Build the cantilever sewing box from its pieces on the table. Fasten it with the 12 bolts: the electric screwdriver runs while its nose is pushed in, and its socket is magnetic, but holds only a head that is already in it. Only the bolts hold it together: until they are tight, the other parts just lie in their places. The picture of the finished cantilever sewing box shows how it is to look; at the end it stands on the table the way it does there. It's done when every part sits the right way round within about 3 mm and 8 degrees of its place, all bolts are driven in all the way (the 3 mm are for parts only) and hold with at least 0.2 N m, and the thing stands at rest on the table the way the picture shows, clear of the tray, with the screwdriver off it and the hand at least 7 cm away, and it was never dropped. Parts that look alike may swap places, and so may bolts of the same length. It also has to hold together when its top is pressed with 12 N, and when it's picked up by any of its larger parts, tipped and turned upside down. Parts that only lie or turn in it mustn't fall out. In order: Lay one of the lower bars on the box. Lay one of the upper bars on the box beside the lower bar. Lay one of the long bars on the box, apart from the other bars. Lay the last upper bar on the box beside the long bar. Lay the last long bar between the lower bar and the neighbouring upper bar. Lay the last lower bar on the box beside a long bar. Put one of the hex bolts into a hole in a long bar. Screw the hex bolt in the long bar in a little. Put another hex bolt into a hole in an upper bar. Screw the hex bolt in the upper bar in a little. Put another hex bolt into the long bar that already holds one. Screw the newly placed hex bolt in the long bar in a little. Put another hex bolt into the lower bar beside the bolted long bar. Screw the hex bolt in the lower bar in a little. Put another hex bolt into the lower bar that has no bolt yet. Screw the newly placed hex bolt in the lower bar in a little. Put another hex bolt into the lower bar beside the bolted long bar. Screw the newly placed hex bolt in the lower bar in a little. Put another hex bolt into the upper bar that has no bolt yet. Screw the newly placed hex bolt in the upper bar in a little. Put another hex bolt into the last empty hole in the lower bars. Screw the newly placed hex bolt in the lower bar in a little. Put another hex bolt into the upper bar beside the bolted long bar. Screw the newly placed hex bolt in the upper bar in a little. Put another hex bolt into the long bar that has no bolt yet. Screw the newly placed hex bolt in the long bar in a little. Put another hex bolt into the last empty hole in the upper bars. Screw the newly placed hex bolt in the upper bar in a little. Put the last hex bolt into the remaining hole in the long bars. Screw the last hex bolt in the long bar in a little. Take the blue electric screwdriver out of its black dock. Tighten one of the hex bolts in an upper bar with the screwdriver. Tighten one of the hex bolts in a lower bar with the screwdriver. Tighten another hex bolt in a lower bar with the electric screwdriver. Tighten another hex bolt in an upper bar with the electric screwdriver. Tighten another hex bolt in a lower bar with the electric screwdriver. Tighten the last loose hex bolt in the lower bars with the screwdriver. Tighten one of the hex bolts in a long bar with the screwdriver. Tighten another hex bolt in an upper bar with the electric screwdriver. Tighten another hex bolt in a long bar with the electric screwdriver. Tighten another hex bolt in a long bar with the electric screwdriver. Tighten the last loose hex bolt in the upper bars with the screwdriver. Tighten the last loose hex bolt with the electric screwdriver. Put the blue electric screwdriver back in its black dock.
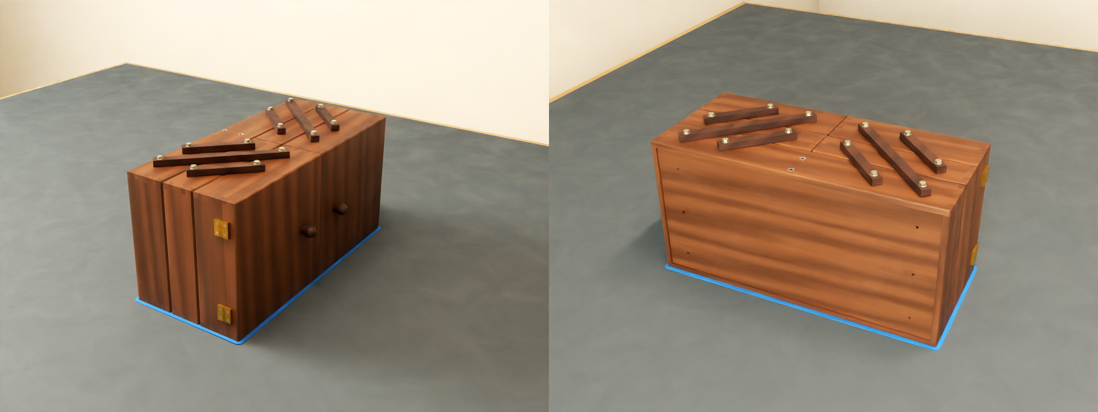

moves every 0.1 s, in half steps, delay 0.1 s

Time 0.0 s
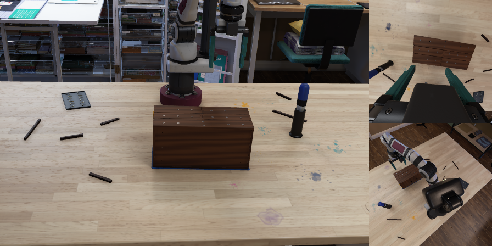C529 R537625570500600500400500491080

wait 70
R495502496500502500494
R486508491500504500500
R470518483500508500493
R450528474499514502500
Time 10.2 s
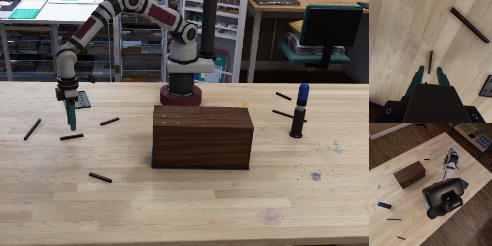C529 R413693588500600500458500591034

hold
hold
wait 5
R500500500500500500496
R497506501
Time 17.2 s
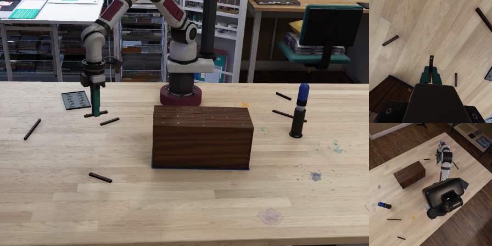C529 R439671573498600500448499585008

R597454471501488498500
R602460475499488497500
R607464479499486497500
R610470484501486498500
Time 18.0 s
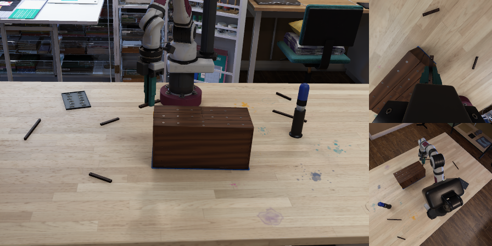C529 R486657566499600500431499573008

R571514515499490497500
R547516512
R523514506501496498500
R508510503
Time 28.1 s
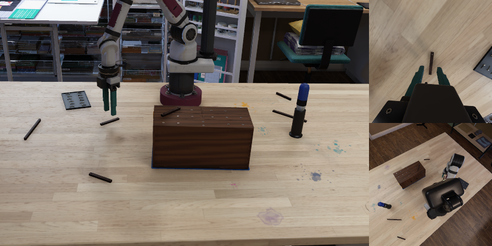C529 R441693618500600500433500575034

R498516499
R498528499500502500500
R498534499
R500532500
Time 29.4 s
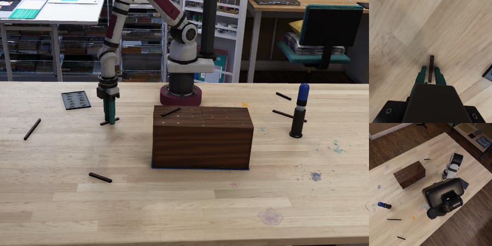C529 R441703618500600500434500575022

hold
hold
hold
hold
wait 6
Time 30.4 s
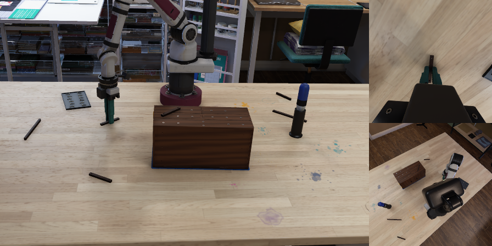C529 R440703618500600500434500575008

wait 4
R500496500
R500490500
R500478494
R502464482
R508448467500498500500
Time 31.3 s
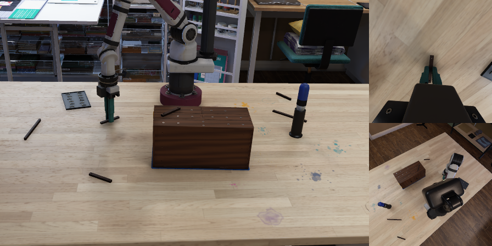C529 R440700617500600500434500575008

R513436452
R519430441501496498500
R526426433501496498500
R534426427
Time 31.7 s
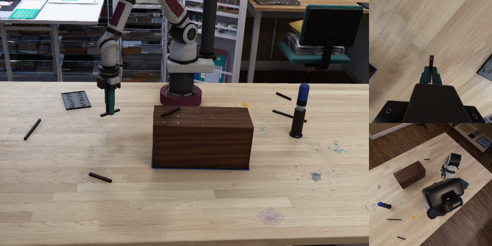C529 R444686606499600501433499574008

R539430427499496497500
R545434427499496497500
R552436427
R556440427500496500500
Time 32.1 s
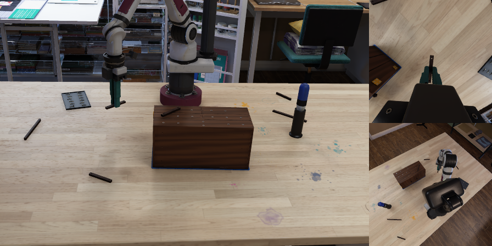C529 R451672593499600501431499573008

R562448429
R567454432499498497500
R573460437499498497500
R582466438499496497500
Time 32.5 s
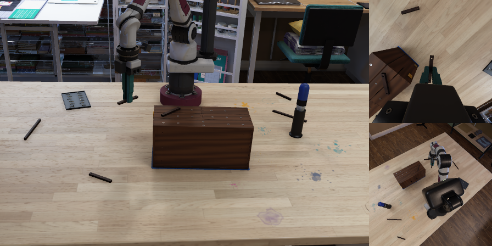C529 R466659576498600502430498571008

R587474440
R594482444497498497500
R600492453
R601504462499498497500
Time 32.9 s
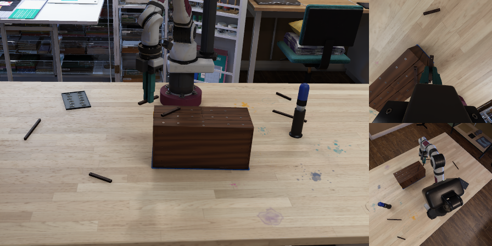C529 R485654564498600501428498570008

R601514468499498497500
R587520476
R569526484
R546524489
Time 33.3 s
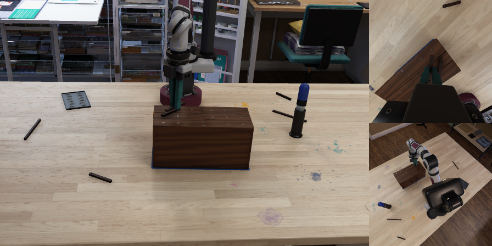C529 R504657558499600501428499569008

R525518494499498497500
R510512497
hold
hold
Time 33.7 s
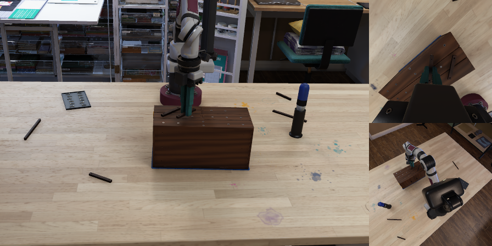C529 R509660557500600500427500569008

hold
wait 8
R500504500
R500508500
R501512498
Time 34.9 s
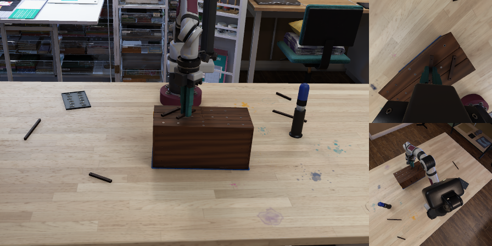C529 R509661557500600500427500569008

R499514497
R499512497
R498510499
R499506502
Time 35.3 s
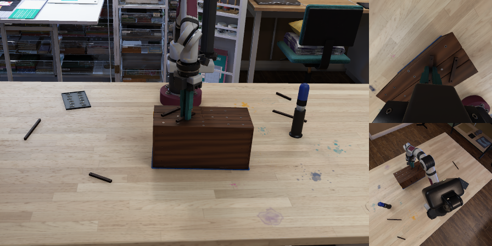C529 R509664557500600500427500569008

R499502502500500500514
R500500500500500500510
hold
hold
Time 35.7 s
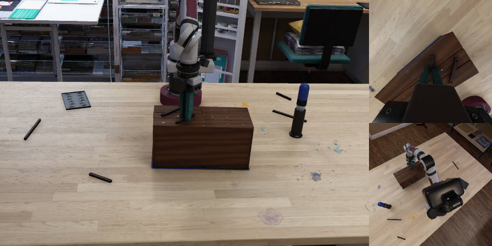C529 R508664557500600500427500569022

hold
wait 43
R502494501
R510488501500498500503
R527482508500492500500
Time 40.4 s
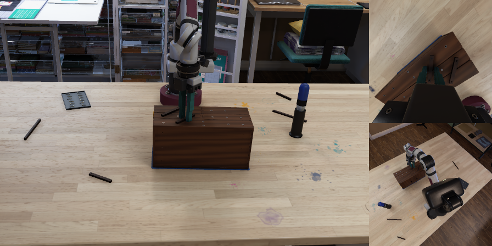C529 R509664557500600500427500568018

R543476515500486500505
R565474527501476498500
R580474537503470499500
R591476543503466499500
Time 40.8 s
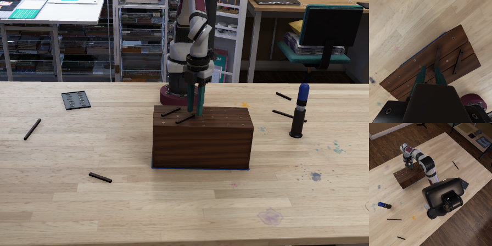C529 R517659560500600500420500561023

R595480544503462499504
R595486549504460499500
R594492553504460499500
R594496559503460499500
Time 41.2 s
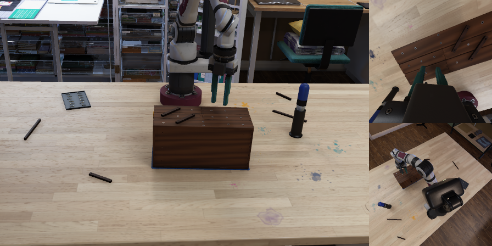C529 R539655572499600501406498534027

R592500563503460497504
R589502566505460498500
R586506567504458499500
R583510570504458499500
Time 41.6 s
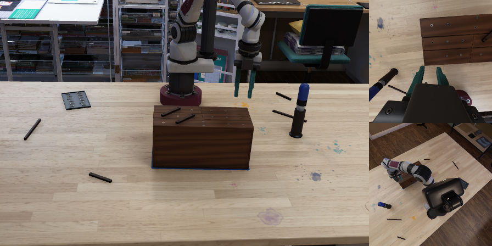C529 R559655585498600503400498505031

R580512573505458498503
R576516578505458498500
R573520581503458499500
R570524582503460499500
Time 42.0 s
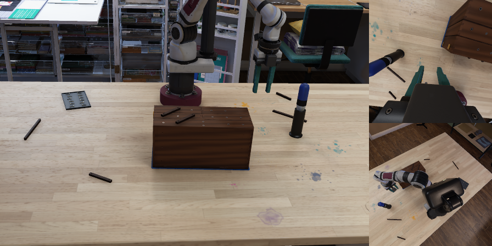C529 R575657601497600504403498474034

R568528584505460498500
R563534584505458498500
R560536583504460499500
R560540581504462499500
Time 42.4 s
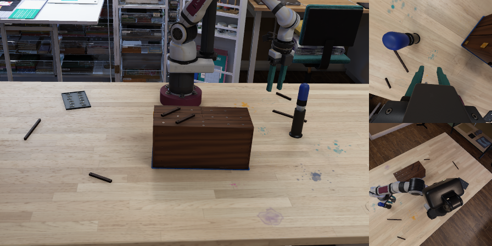C529 R587663616496600504414498450034

R562546577504462499500
R557556571503466499500
R553562566503470499500
R553570555503474499500
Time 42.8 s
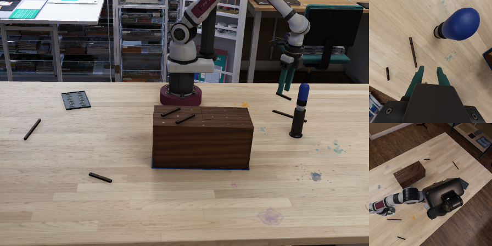C529 R601674634493600504432498427034

R551572542503480497500
R539566527503486497500
R527556514501492498500
R517540506
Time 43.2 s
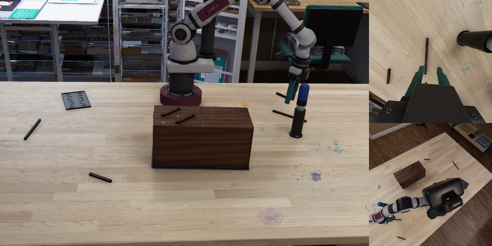C529 R610688642492600504443499418034

R510524501
R504510499
R500502500501500498500
hold
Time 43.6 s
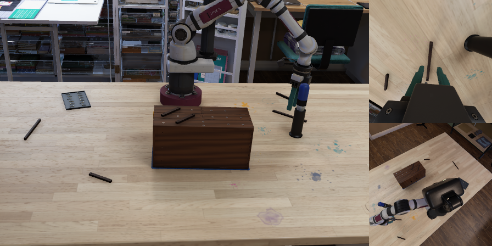C529 R611693643492600504443499418034

hold
hold
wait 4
R500504500500500500488
R499512502
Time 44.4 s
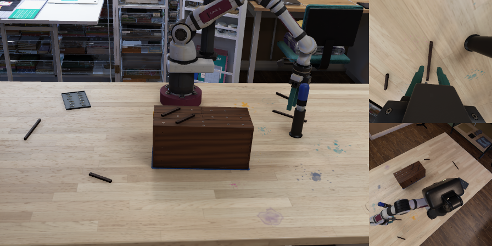C529 R611693643493600504443500418034

R501522504500502500500
R500530506
R498532506500502500500
R499530504
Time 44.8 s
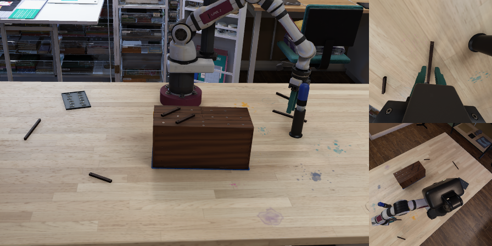C529 R611699644493600505442500418022

R500522500
R500514500
hold
R500502500
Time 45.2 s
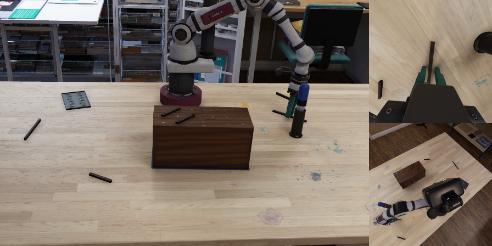C529 R611702644493600505442500419022

hold
R500500500500500500478
hold
hold
hold
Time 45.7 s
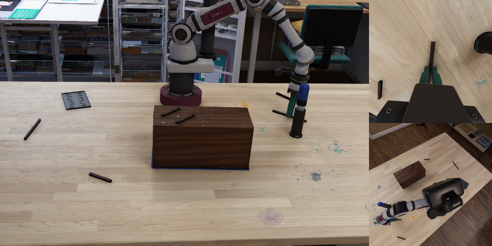C529 R611702644493600505442500418008

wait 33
R500498500
R500492500
R493482502
R480472503
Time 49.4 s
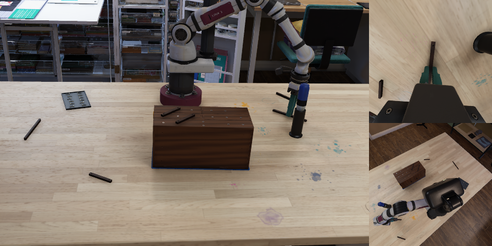C529 R611701644493600505442500418008

R463458502
R446446496
R433438487
R428436474501502503500
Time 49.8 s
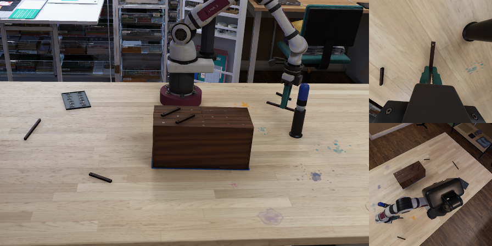C529 R600689643494600505442500418008

R431434461
R440436442499502502500
R446438430499504504500
R453438424
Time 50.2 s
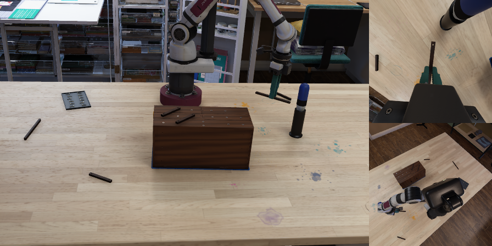C529 R589677634495600505441501419008

R454440420499502504500
R456444416499504502500
R454450414
R454458409497504501500
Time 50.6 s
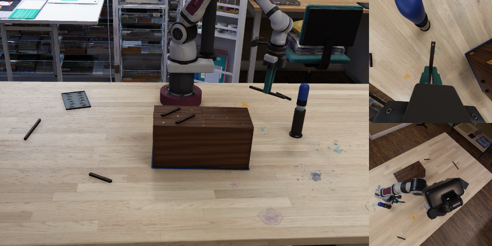C529 R578664614494600506439501421008

R449464405497504501500
R443468405499504502500
R440472406499504504500
R437480408497506503500
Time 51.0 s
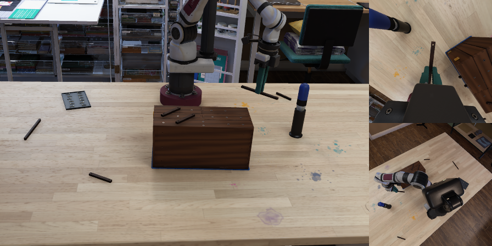C529 R568657597494600506437501423008

R434488411497506501500
R431494414497504501500
R428502417499504502500
R428512423499504502500
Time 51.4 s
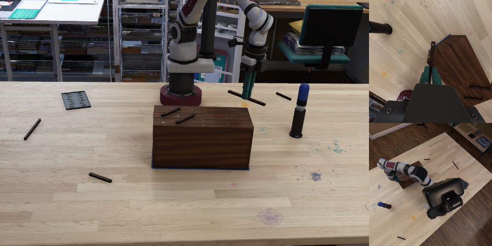C529 R554655579494600506434501425008

R433518431497504501500
R447520447497504501500
R462520463
R478516479497502501500
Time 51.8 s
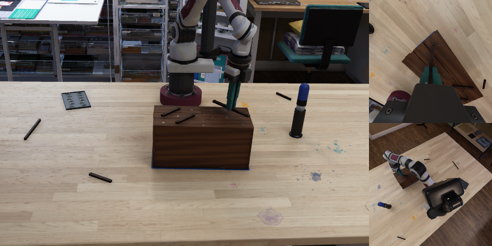C529 R541659566494600507431501427008

R490510492
R497504497
hold
R500500500
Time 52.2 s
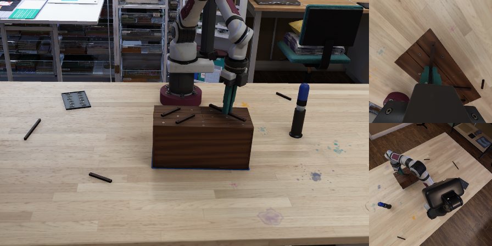C529 R540660564494600506431500427008

hold
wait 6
R500502500
R501506498
R500510500
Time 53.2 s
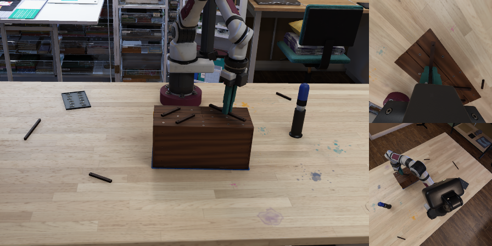C529 R540661564494600506431500427008

R500512500
R500510500
R500508500
R500506500
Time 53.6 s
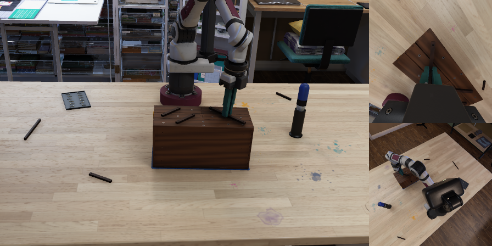C529 R540663564494600506431500428008

R500504500500500500515
R500502500500500500510
hold
hold
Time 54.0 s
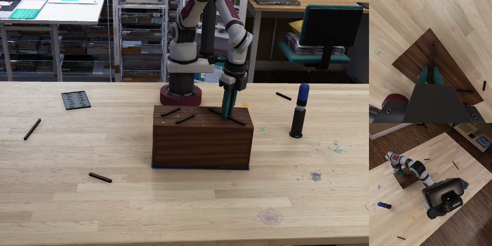C529 R540664564494600506431500428022

hold
hold
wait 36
R501496503
R501490504
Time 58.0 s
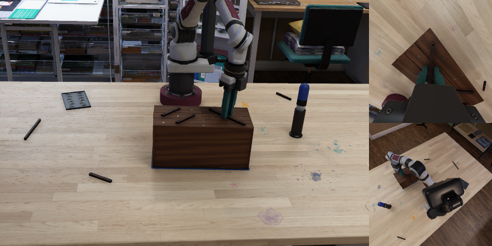C529 R540664565494600506431500428018

R505482510500496500505
R511472523500488500500
R523468538501478498504
R538468554501466498500
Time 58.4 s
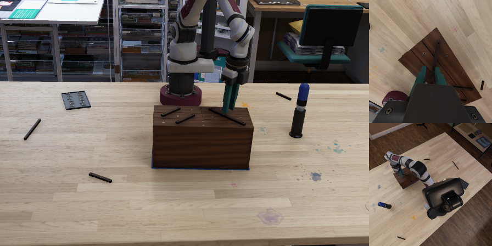C529 R542658569494600505438500422022

R556478564503454499500
R567494569503444499500
R575506569503440497503
R578512566503438497500
